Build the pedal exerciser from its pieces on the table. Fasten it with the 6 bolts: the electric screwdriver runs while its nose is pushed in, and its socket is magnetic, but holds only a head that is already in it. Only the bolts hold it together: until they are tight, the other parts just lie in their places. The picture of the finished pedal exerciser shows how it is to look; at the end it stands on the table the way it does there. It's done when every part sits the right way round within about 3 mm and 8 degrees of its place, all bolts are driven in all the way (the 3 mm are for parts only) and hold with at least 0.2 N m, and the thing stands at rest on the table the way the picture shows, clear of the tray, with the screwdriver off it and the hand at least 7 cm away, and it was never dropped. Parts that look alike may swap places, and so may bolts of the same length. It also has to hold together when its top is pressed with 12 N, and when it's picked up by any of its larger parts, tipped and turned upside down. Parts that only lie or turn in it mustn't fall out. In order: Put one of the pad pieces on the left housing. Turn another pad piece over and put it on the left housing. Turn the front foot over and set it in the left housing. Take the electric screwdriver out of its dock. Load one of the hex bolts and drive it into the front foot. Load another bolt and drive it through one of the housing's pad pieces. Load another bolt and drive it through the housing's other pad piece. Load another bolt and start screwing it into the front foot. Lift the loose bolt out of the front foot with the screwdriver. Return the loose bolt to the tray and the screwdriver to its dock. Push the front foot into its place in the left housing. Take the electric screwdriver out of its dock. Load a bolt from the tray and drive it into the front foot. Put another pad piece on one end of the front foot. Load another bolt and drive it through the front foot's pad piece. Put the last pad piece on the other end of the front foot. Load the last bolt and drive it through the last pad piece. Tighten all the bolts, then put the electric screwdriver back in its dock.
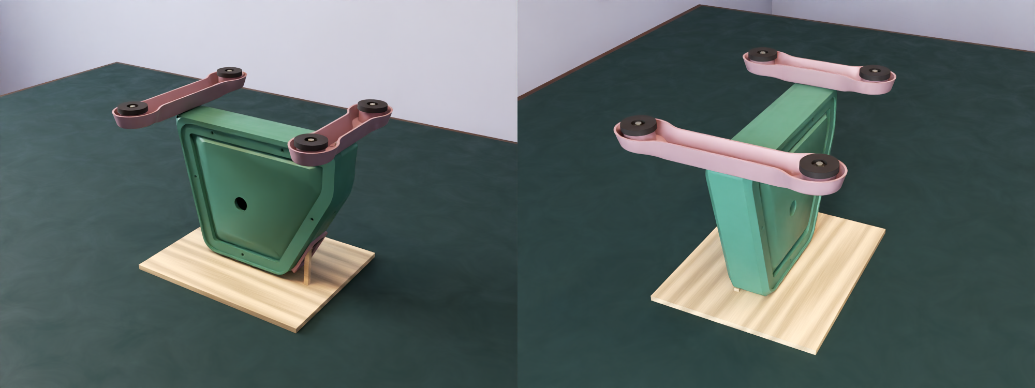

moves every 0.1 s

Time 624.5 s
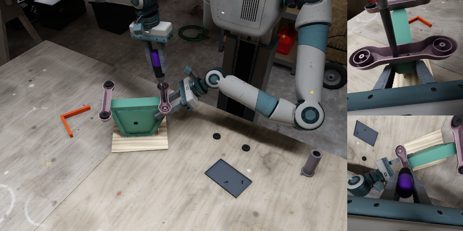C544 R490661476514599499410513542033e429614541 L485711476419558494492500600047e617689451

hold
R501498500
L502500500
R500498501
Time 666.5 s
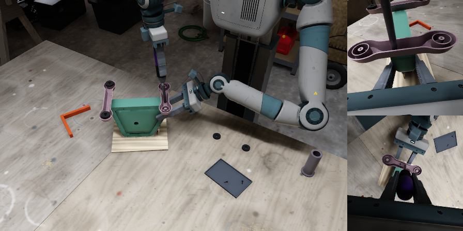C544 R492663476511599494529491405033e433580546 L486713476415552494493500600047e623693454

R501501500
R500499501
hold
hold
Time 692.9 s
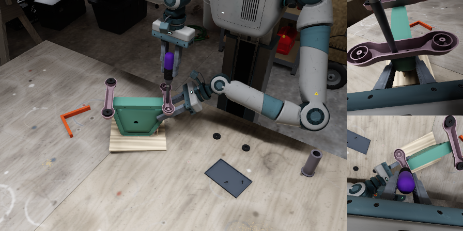C544 R498662474492600496413495549033e438596530 L487713475414551493492500600047e624693455

hold
hold
hold
hold
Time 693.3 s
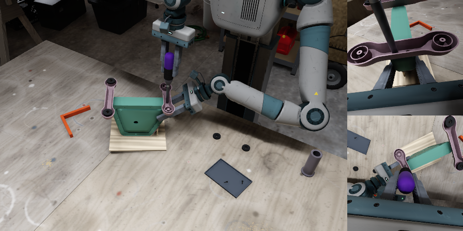C544 R498662474492600496413495549033e438596530 L487713475414551493492500600047e624694455

hold
hold
hold
hold
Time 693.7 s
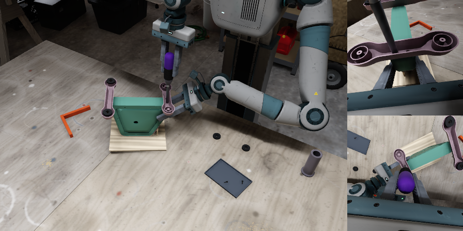C544 R498662474491600496413494549033e438596530 L487713475414551493492500600047e624693455

hold
hold
hold
R503497499497499499500
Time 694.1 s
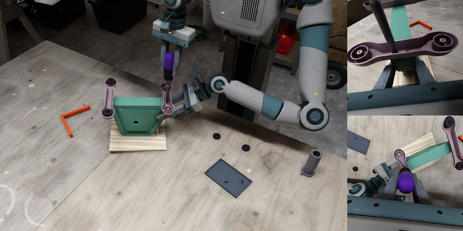C544 R498662474491600496413494549033e439596530 L487713475414551493492500600047e624693455

R502497500497493499500
R502497501497486499500
R503497501497479499500
R503497501497475499500e495503507
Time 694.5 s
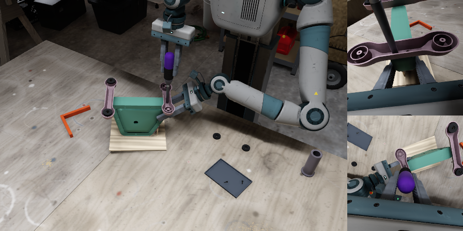C544 R498662474492600494407495536033e438597531 L487713475415551493492500600047e624693455

R504497501498474499500
R504497502498474499500
R504497502498474499500
R503497501498474498500
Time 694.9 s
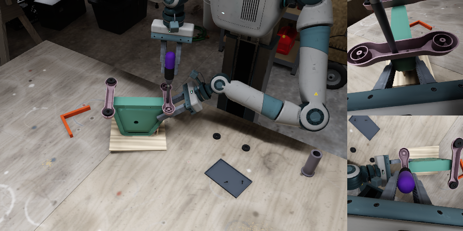C544 R498662474493600493401494513033e437598532 L487713475414551493492500600047e624694455

R502497501498480498500
R502497500498487498500
hold
hold
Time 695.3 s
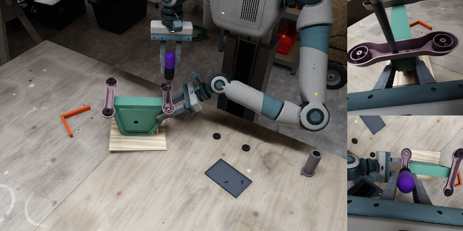C544 R498662475495600492400495496033e436599533 L487713475414551493492500600047e624694454

hold
hold
hold
hold
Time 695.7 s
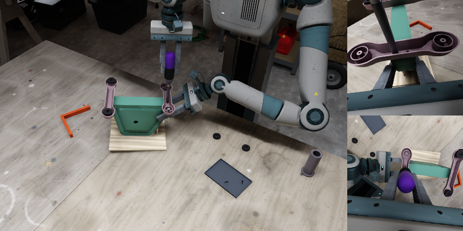C544 R498662475495600492400495495033e436599533 L487713476414551493492500600047e624694454

hold
hold
hold
hold
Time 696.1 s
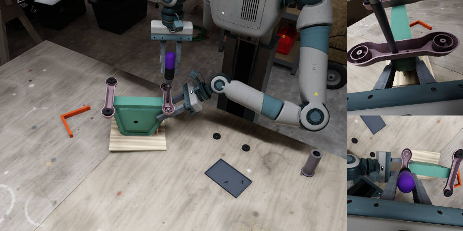C544 R498662474495600492400494495033e436599533 L487713476414551493492500600047e624694454

hold
hold
hold
hold
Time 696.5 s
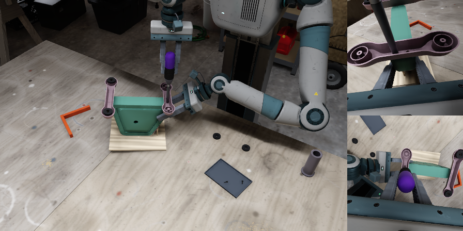C544 R498662474495600492400495495033e436599533 L487713476414551493492500600047e624693454

R503498501
hold
hold
hold
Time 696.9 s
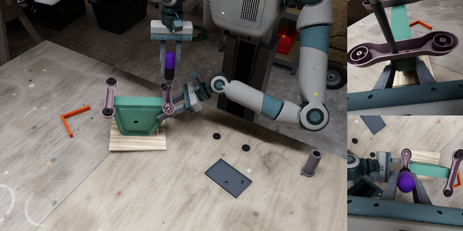C544 R498662475495600491400495495033e436599533 L487713476414551493492500600047e624693454

hold
hold
hold
hold
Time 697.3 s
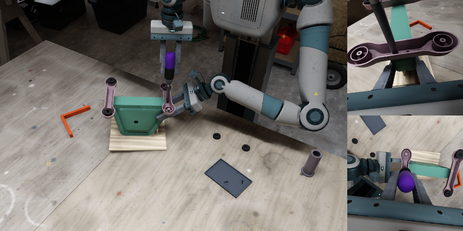C544 R498662474495599491400495495033e435599533 L487713476415552493492500600047e624693454

R503498501
hold
hold
hold
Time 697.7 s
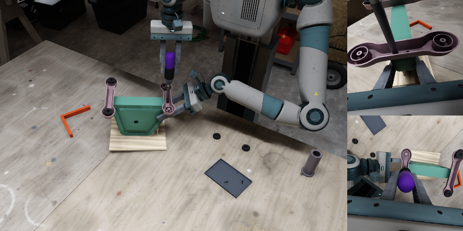C544 R498662474495599491400495495033e435599534 L487713476415552493492500600047e624693454

hold
hold
hold
hold
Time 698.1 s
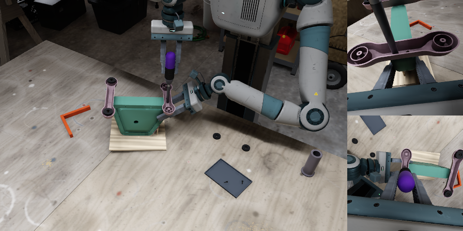C544 R498662474495599491400494495033e436599533 L487713476415551493492500600047e624693454

hold
hold
hold
hold
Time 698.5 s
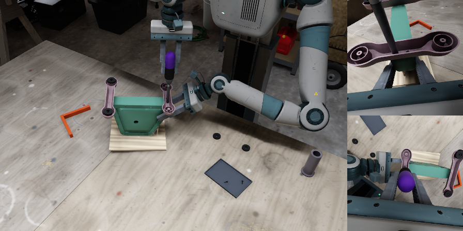C544 R498662474495599491400495495033e435599533 L487713476415552493492500600047e624693454

hold
hold
hold
hold
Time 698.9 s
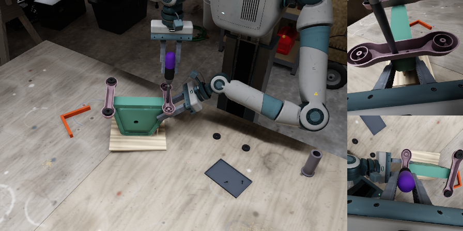C544 R498662474495599491400495495033e435599533 L487713476415552493492500600047e624693454

hold
hold
hold
hold
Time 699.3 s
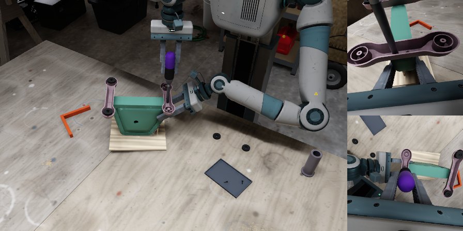C544 R498662474495599491400495495033e435599533 L487713476415552493492500600047e624693454

hold
hold
hold
hold
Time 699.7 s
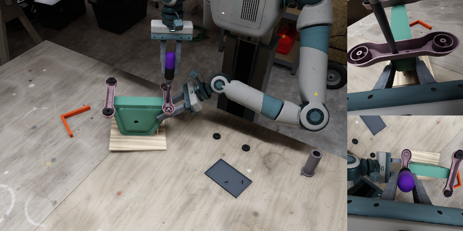C544 R498662474495599491400494495033e435599533 L487713476415552493492500600047e624693454

hold
R502500501
R502499501
hold
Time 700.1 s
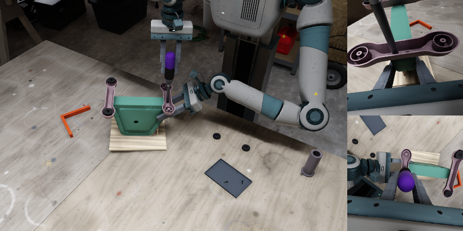C544 R498662474495599491400495495033e435599533 L487713476415552493492500600047e623693454

hold
hold
hold
hold
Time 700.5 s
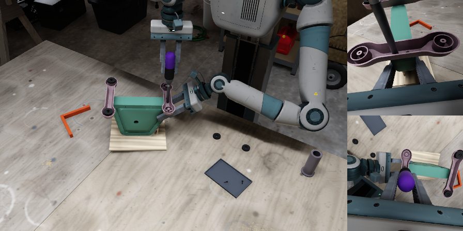C544 R498662474495599491400495495033e435599534 L487713476415552493492500600047e623693454

hold
hold
hold
hold
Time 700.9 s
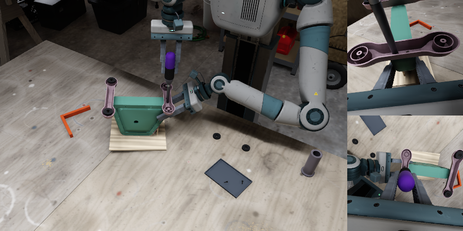C544 R498662474495599491400495495033e435599533 L487713476415552493492500600047e624693454

hold
hold
hold
hold
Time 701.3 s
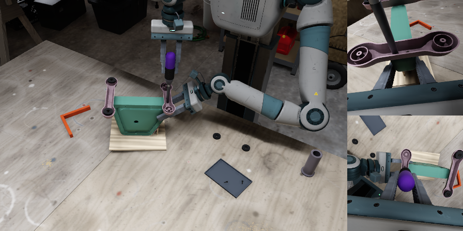C544 R498662474495599491400494495033e436598533 L487713476415551493492500600047e624693454

hold
hold
hold
hold
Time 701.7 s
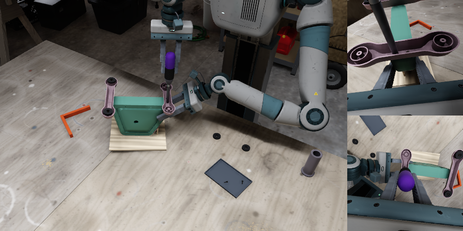C544 R498661474495599490400495495033e435599534 L487713476415552493492500600047e624693454

hold
hold
hold
R501500501499500497500
